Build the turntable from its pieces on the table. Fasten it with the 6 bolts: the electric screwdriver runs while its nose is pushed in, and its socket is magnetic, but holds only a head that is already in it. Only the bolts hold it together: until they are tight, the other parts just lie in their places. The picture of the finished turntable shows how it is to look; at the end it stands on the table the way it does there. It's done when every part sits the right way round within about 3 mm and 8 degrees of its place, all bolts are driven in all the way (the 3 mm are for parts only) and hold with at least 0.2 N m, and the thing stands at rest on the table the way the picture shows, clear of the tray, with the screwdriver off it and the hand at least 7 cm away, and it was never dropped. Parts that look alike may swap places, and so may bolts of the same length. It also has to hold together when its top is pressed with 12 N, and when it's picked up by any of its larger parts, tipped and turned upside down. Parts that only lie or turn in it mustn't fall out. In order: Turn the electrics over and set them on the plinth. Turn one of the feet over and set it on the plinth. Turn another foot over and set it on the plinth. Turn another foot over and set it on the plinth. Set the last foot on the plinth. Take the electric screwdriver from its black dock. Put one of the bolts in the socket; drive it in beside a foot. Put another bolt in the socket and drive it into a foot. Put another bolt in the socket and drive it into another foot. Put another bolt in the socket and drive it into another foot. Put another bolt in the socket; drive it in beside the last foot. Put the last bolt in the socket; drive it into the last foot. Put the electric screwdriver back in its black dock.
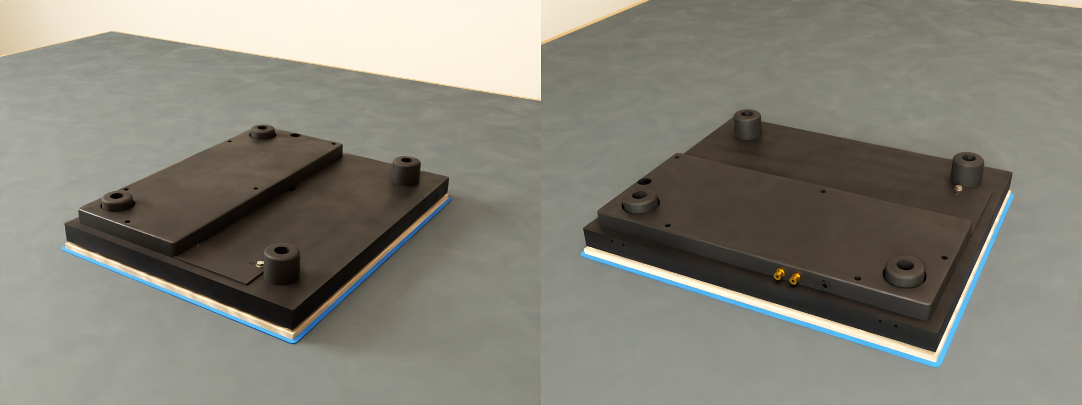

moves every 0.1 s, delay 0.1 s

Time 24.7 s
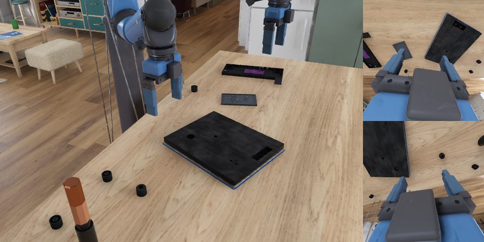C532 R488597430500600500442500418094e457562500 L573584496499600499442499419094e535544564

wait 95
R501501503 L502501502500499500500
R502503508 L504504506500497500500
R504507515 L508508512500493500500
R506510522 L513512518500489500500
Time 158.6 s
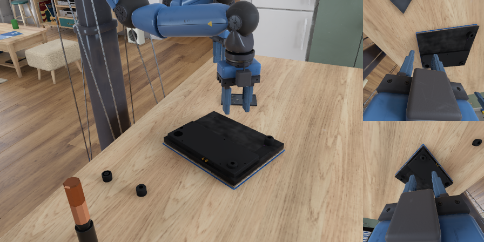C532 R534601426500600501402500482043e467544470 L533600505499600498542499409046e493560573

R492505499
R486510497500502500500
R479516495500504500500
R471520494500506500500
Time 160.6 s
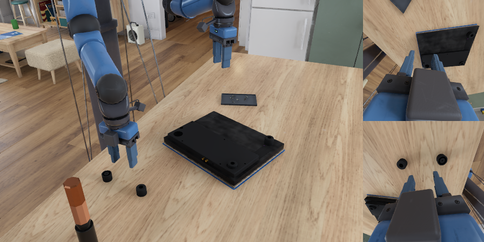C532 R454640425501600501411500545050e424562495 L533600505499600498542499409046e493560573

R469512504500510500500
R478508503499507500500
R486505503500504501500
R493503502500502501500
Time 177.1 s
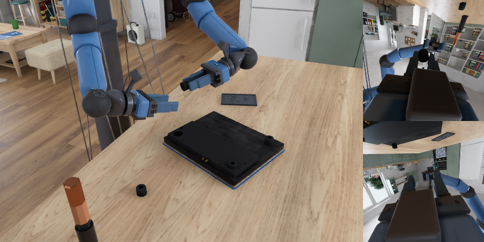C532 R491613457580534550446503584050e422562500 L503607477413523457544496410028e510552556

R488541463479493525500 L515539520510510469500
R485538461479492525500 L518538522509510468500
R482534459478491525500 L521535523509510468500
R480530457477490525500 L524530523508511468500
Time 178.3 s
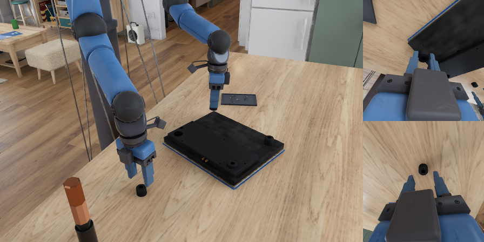C532 R469645412501600502419500558050e433558477 L527637501496600499492499400028e493560570

hold
L500500500
hold
hold
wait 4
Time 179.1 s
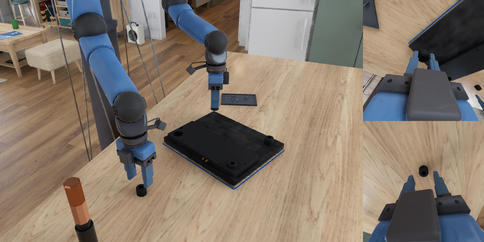C532 R468646411500600501418500558050e433558477 L528637501500600500491500400028e492560571

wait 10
L500502500
L500505500
L500506500
L500506500
L500507500
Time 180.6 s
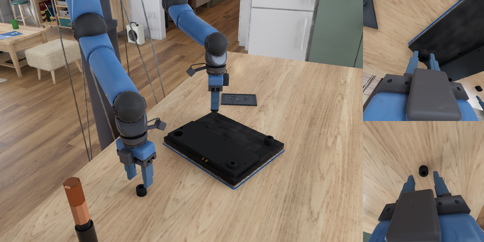C532 R468646412500600501418500558050e433558477 L528639501500600500491500400028e492560570

L500507500
L500506500
L500506500
L500506500
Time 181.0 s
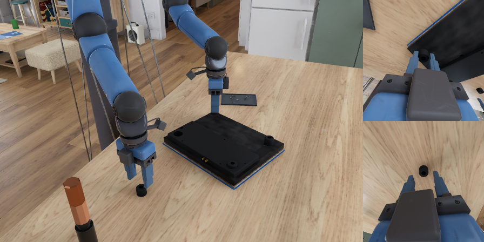C532 R468646411500600501418500558050e433558477 L528642501500600500491500400028e493560569

L500507500
L500506500
L500506500
L501506500
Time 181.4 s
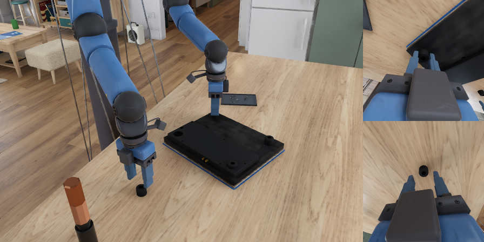C532 R468646411500600501418500558050e433558477 L528645501500600500491500400028e493559568

L500506500
L500500500
hold
hold
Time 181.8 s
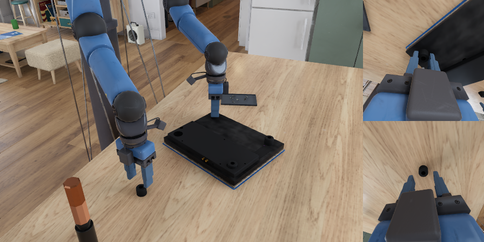C532 R468646412500600501418500558050e433558477 L528646501500600500491500400028e494559568

hold
hold
hold
hold
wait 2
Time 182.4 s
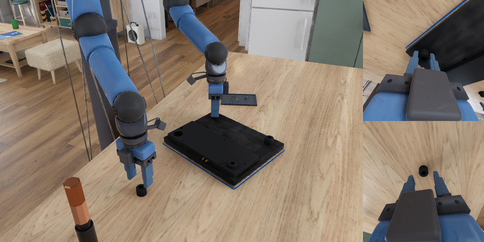C532 R468646412500600501418500558050e433558477 L528646501500600500491500400028e494559568

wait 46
L500500500500500500514
hold
hold
hold
hold
hold
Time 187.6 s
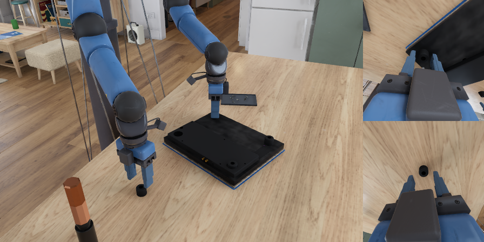C532 R468646412500600501418500558050e433558477 L528646501500600500491500400042e494559568

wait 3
L500499500
L499497501
L499494500
L500491499
L501488499
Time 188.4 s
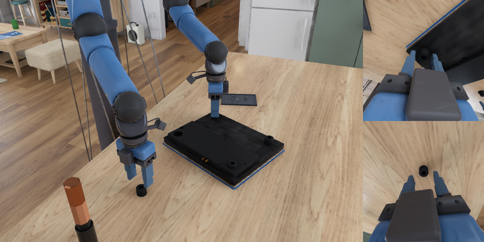C532 R468646411500600501418500558050e433558477 L528645501500600500491500400042e493559568

L501486500
L501487500
L500490501
L500494501
